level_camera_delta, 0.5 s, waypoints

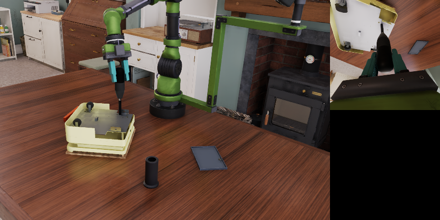R -146 363 1109, 17 93 -33, 90 -1 44, 37. Camera 1362, 2 40 92, 100 -5 0

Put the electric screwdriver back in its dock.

R500482500500500500463
